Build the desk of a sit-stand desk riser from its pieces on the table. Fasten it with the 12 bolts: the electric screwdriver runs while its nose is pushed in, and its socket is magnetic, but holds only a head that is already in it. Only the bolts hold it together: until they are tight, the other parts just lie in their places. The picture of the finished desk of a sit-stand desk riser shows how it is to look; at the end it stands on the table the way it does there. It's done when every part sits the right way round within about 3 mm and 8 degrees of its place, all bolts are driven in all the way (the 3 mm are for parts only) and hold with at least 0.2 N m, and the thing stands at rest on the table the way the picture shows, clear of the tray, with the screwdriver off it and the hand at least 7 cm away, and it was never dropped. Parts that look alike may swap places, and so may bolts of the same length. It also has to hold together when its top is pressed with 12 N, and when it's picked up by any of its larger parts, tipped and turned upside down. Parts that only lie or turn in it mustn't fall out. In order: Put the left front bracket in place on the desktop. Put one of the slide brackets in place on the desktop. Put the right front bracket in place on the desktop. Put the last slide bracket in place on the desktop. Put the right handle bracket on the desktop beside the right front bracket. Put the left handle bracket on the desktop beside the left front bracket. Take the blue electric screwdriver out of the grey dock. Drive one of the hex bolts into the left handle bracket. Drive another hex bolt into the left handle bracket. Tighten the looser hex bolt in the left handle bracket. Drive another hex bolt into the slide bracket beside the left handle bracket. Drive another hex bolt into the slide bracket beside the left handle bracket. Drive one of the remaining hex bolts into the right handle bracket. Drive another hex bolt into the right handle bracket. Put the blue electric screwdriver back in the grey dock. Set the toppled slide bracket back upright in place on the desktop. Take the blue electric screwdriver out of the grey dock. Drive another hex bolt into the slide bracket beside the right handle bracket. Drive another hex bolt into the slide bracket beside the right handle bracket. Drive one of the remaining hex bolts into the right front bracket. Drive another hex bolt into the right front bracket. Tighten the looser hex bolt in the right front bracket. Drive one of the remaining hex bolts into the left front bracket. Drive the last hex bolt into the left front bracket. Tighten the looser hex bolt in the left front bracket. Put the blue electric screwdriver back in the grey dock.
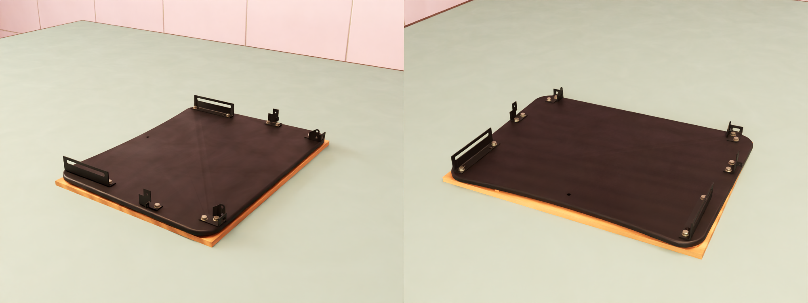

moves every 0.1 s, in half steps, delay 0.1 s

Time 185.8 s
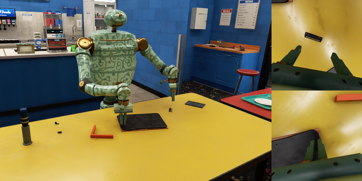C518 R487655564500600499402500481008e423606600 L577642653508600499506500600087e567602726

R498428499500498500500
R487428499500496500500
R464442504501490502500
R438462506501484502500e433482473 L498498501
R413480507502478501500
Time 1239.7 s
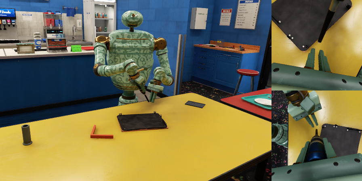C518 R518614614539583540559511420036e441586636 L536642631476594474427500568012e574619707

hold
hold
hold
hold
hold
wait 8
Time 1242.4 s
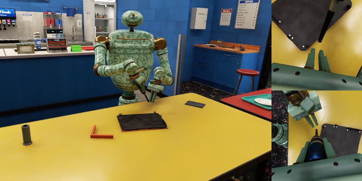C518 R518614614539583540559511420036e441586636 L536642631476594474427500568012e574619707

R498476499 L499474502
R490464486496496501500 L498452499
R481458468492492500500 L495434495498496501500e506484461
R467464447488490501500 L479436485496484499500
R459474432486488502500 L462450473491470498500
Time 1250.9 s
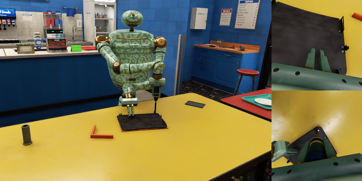C518 R542629627500600498599499484036e473583646 L500659605516570430403499477012e547614688

hold
hold
hold
hold
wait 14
R499496502
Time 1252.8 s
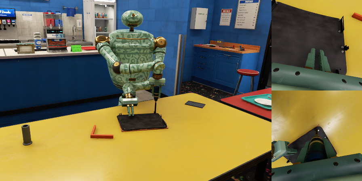C518 R542629627500600498599499484036e473583646 L500659605516570430403499477012e547614688

R499494502
hold
hold
hold
R500500500
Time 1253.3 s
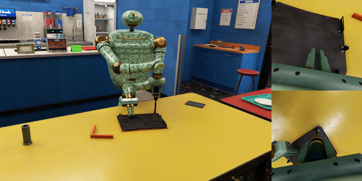C518 R542628627500600498599499484036e473583646 L500659605516570430403499477012e547614688

R500502500
R501502502
R501502502
R498502501
R498502501
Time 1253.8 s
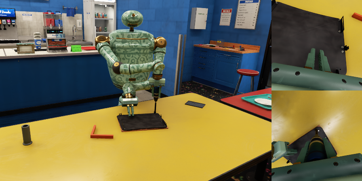C518 R542630627500600498599499484036e473583646 L500659605516570430403499477012e547614688

hold
R501500502
R501502502
R500502500
R500498500
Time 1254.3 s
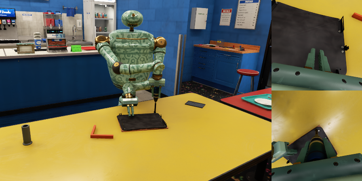C518 R542630627500600498599499484036e473584647 L500659605516570430403499477012e547614688

hold
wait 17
R500500500
R500502500
R500504500
R500508500
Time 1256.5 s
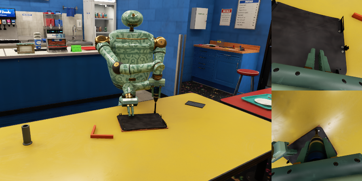C518 R542630627500600498599500484036e473584647 L500659605516570430403499477012e547614688

R500508500
R500508500
hold
hold
R500508500
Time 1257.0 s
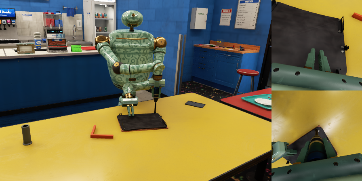C518 R542631627500600498599500484036e473584647 L500659605516569430403499477012e547614688

hold
hold
hold
R499508502
hold
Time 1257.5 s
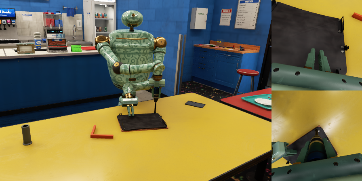C518 R542631627500600498599500484036e473584647 L500659605516570430403499477012e547614688

hold
hold
hold
hold
hold
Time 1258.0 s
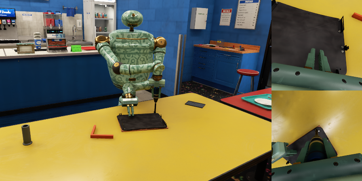C518 R542631627500600498599499484036e473584647 L500659605516570430403499477012e547614688

hold
hold
hold
hold
hold
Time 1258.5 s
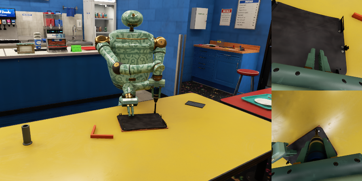C518 R542631627500600498599499484036e473584647 L500659605516570430403499477012e547614688

hold
hold
hold
hold
hold
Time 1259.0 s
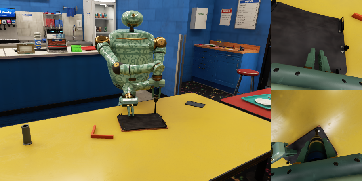C518 R542631627500600498599499484036e473584647 L500659605516570430403499477012e547614688

hold
hold
hold
hold
hold
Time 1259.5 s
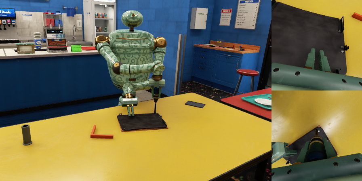C518 R542631627500600498599499484036e473584647 L500659605516570430403499477012e547614688

hold
hold
hold
hold
hold
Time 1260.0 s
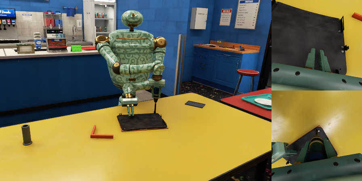C518 R542631627500600498599499484036e473584647 L500659605516570430403499477012e547614688

hold
hold
hold
hold
hold
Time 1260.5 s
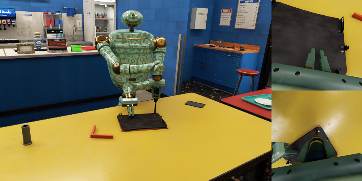C518 R542631627500600498599499484036e473584647 L500659605516570430403499477012e547614688

hold
hold
hold
hold
hold
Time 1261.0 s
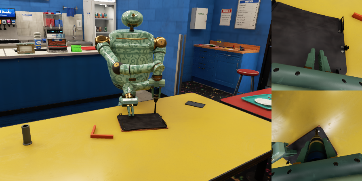C518 R542631627500600498599499484036e473584647 L500659605516570430403499477012e547614688

hold
hold
hold
hold
hold
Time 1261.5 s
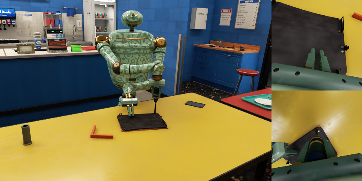C518 R542631627500600498599499484036e473584647 L500659605516570430403499477012e547614688

hold
hold
R498504501
R498500501
R500496500
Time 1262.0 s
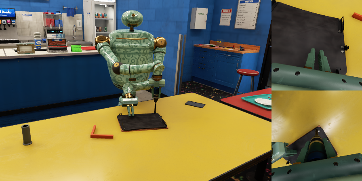C518 R542631627500600498599499484036e473584647 L500659605516570430403499477012e547614688

R500490500
R504486499
R507484496
R509488494
R510494489
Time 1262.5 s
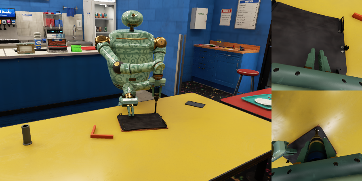C518 R543629626500600498599500484036e474583647 L501659605516570430403499477012e547614688

R508498492
R503500495
R499502498
R498502501
R498502501
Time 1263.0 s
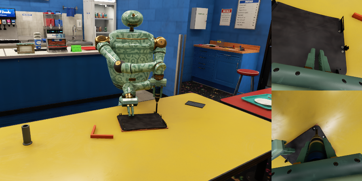C518 R544629624500600498599499484036e476581647 L501659605516570430403499477012e547614688

R500502500
R501500502
hold
hold
hold
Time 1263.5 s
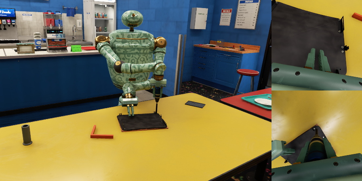C518 R544630625500600498599499484036e476582647 L501659605516570430403499477012e547614688

hold
hold
hold
hold
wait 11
R500500500
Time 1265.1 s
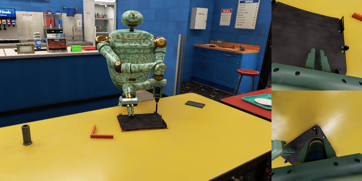C518 R544630624500600498599499484036e476582647 L501659605516570430403499477012e547614688

hold
R500502500
R500504500
R500506500
hold
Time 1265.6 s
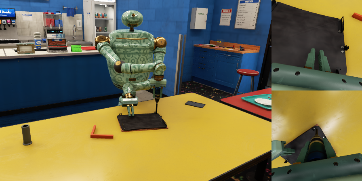C518 R544631624500600498599500484036e476581647 L501659605516570430403499477012e547614688

R500504500
R500506500
R500506500
R500506500
hold
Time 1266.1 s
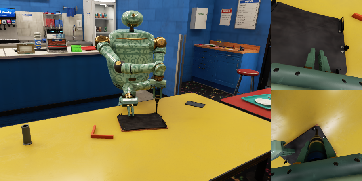C518 R544631624500600498599500484036e476582647 L500659605516569430403499477012e547614688

R500506500
hold
R501506502
hold
hold
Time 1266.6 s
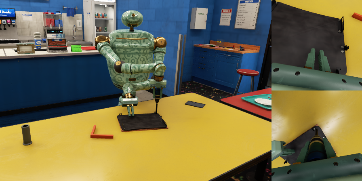C518 R544631624500600498599500484036e476582648 L500659605516569430403499477012e547614688

R500506500
hold
hold
hold
hold
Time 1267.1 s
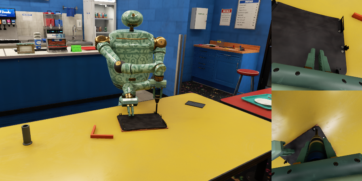C518 R544631624500600498599500484036e476582648 L500659605516570430403499477012e547614688

hold
hold
hold
hold
hold
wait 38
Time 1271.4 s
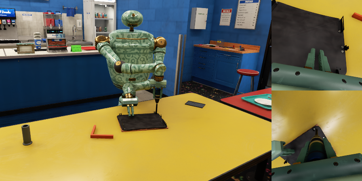C518 R544631624500600498599500484036e476582648 L500659605516570430403499477012e547614688

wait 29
R500496500
R500482500
R502458499
R506426500 L500502500
R506436500
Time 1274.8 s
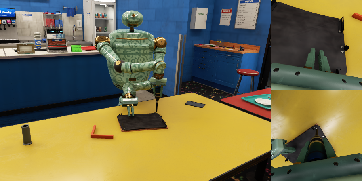C518 R545625624500600498599499484036e476580647 L500659605516570430403499477012e547614688

R502472501
L501496502
R500498500 L501486502
L509476512501496504500
L524470527501492510500
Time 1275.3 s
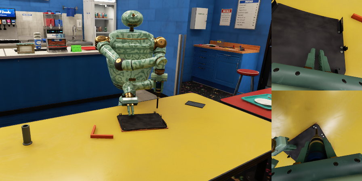C518 R545620624500600498599499484036e477577645 L501657606516570430403499477012e547614688

L544474546503484518500
L557486565504478524500
L566494576505474528500
L569498581506472529500
L572496582505470528500
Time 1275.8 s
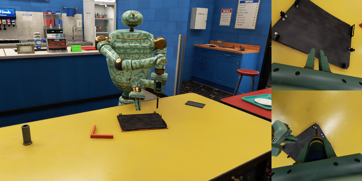C518 R545620624500600498599499484036e477577645 L515653622512575435411480460012e557621703

L574494582507468527497
L575496579507468527500
L577500579507468527500
L581502578510466528500
L582502575510464528500
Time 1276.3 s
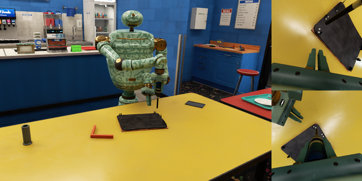C518 R545620624500600498599499484036e477577645 L535652644508582444434462435008e569623729

L581502571509462527500
L581502569511462526500
L584500566513462524500
L589498561513462524500
L594500556513460525500
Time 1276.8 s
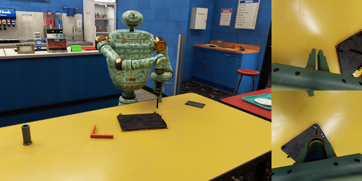C518 R545620624500600498599499484036e477577645 L557653663504589454471457414008e581616751

L597500553513458524500e541452553
L596500551513458524500
L596500549514458521500e534454541
L595502547516458521500
L597502544515458519500e525462524
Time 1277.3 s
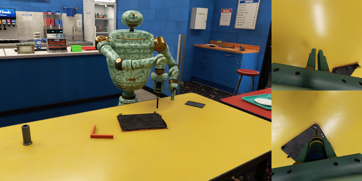C518 R545620624500600498599499484036e477577645 L583652677499594466516467407008e592603766

L598508540515458517500
L597518536515458517500
L599522536517458516500e522482496
L601520535516460514500
L598518532516460512500
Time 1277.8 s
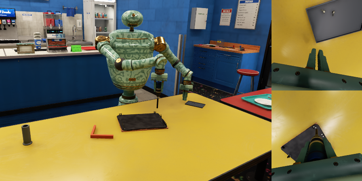C518 R545620624500600498599499484036e477577645 L609656687493597479556486418008e599594769

L592516527515462510500e529488478
L572512520514470507500
L547508514509480504500
L525504510504490501500
hold
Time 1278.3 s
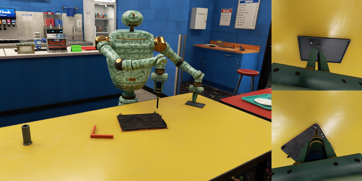C518 R545620624500600498599499484036e477577645 L629660693489599487577500436008e606591764

hold
L498498501500500500500
hold
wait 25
L500502500
L499510498
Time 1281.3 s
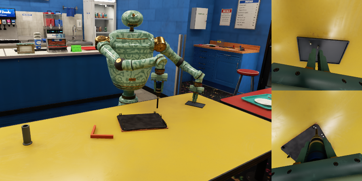C518 R545620624500600498599499484036e477577645 L629660693489599487577500437008e606591764

L499516498
L500516500
L500512500
hold
hold
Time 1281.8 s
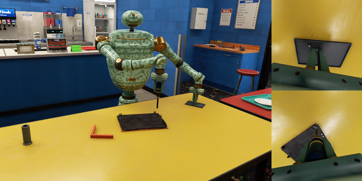C518 R545620624500600498599499484036e477577645 L629663693489599487577500436008e605592763

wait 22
L499500502500500500492
hold
hold
hold
hold
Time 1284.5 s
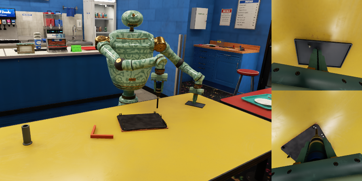C518 R545620624500600498599499484036e477577645 L629664693489599487577500437001e605593763

hold
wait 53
L500498500
L500492500
L499484498
L497472497500504500500
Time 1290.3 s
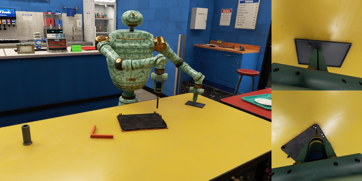C518 R545620624500600498599499484036e477577645 L629663693489599487577500437001e606592763

L491460490499508498500
L473458476497522497500e512488497
L452466461495536497500
L437478444493550496500
R496496499 L427488435490558494500e512512461
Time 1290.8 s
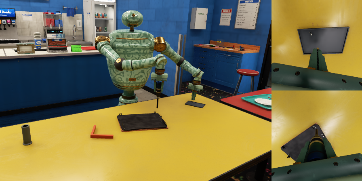C518 R545620624500600498599499484036e477577645 L623654688490599487566497425001e609589762

R484494496503500497500 L422492432488562495500
R468492490506500492500 L420492433488562495500
R441490481513500488500 L420494434488560493500e502526446
R420486472519500485500 L421496436488556493500
R409486469520500482500 L419498439490554494500e486538442
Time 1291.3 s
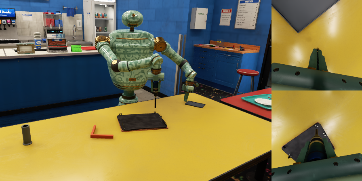C518 R538618622506600503599495484036e468580641 L603652670488598485514486402001e612593749

R405488470521500480500 L416500442490552494500
R403490470523500479500 L415498444490550492500
R402492473524500481500 L415494446488550493500e471536439
R401490471521500480500 L414496449488550493500
R403490470521500480500 L412498451490550492500
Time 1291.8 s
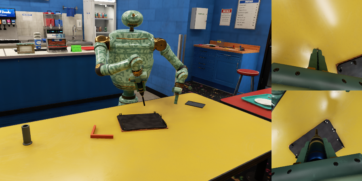C518 R513615614524594523596480481036e441586636 L581652654486597482464478409001e606603732

R403494472523500479500e429508507 L411496454490552492500e458532437
R403498470523500479500 L409494456488552493500
R401502471523500479500 L405494461488554493500
R406504474521500480500 L402494466488554493500e452520445
R427508484518500483500 L400494469487554491500
